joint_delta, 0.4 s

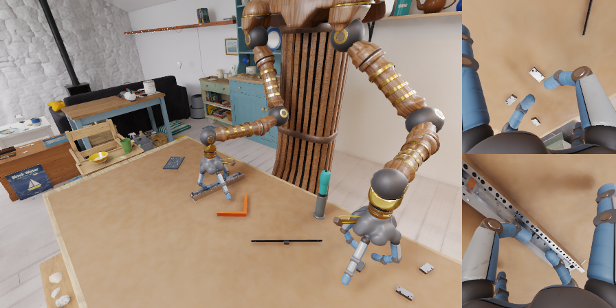R joints -75 34 90 96 -34 -95 -8, 588 -118 19, 0 1 -100, 98 -19 0, 47, tips 0 -33 163, 136 0 166, 0 33 163, -136 0 165. L joints 89 50 -93 91 50 -89 91, 544 589 65, 0 0 -100, -5 -100 0, 33, tips 0 26 163, 146 0 157, 0 -26 163, -146 0 158. Torso joints 457. Base. Camera 1161 658 737, -59 -65 -49, -71 70 -7

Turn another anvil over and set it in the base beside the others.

R499506504507494497494501t500500500i509500493m500500500r491500493 L500500500499500501500500t500500500i501500499m500499501r501500500 B500500500
